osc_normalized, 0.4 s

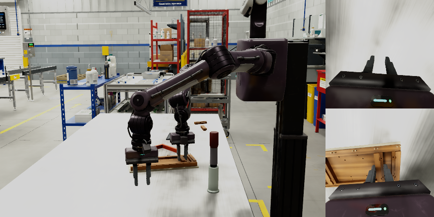R 393 37 793, 0 1 -100, -97 -26 0, 21. L 520 483 855, 0 0 -100, 97 26 0, 31. Base. Camera 344 1623 1336, 9 -98 -19, -100 -9 -1

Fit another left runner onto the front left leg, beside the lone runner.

[-0.003, 0.006, -0.034, 0.000, 0.000, 0.000, 1.00, 0.000, 0.000, 0.000, 0.000, 0.000, 0.000, 0.43, 0.000, 0.000, 0.000]
